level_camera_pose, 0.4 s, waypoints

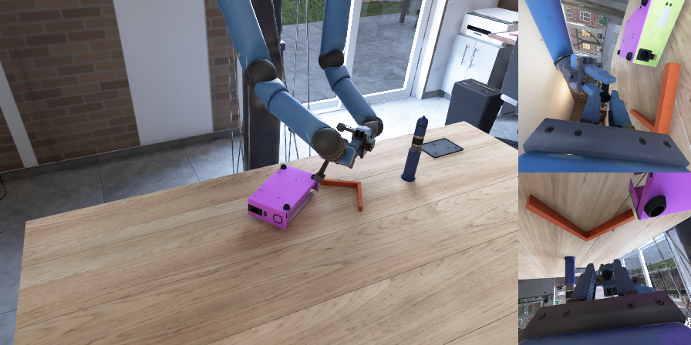R 269 667 1038, 40 67 63, -84 0 54, 34. L 291 666 1074, -53 0 -85, 0 100 0, 19. Base. Camera 1547, 0 56 83, 100 0 0
R567667509540567563416500554034 L573666519447500415500600500019 B500500500

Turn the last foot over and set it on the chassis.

R570667513540567563416500554034 L573666519447500415500600500000
